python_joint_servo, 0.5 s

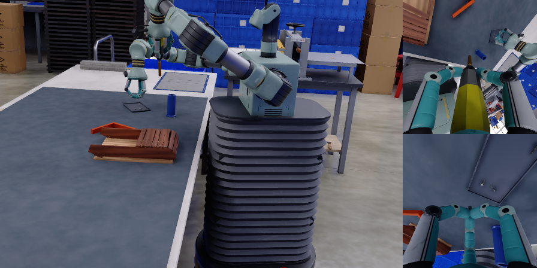R joints 82 55 -71 77 -124 116 -28, 551 -376 70, 3 23 -97, -98 -20 -8, 0, tips 0 -8 131, 7 5 131, -6 3 130. L joints 122 21 -86 84 -78 97 0, 454 -30 355, -4 -50 -87, 77 -57 29, 27, tips 0 21 145, 18 -12 145, -18 -11 146. Torso joints 208. Base. Camera 482 1782 652, -11 -94 -33, -99 10 5
right.servo_j([1.437, 0.956, -1.240, 1.343, -2.162, 2.023, -0.492])
right.gripper.move(0.000)
right.move_thumb(0.000, -0.008, 0.131)
right.move_index(0.007, 0.005, 0.131)
right.move_middle(-0.006, 0.003, 0.130)
left.servo_j([2.135, 0.368, -1.498, 1.458, -1.354, 1.689, -0.004])
left.gripper.move(0.027)
left.move_thumb(0.000, 0.021, 0.145)
left.move_index(0.018, -0.012, 0.145)
left.move_middle(-0.018, -0.011, 0.146)
torso.move(0.208)
base.move(0.000, 0.000, 0.000)

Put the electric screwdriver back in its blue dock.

right.servo_j([1.270, 1.041, -1.070, 1.670, -1.764, 1.722, -1.295])
right.move_thumb(0.000, -0.007, 0.131)
right.move_index(0.005, 0.003, 0.129)
right.move_middle(-0.004, 0.003, 0.129)
left.servo_j([2.106, 0.354, -1.497, 1.485, -1.365, 1.645, 0.037])
left.gripper.move(0.012)
left.move_thumb(0.000, -0.006, 0.130)
left.move_index(-0.014, 0.011, 0.118)
left.move_middle(0.014, 0.010, 0.121)
torso.move(0.207)
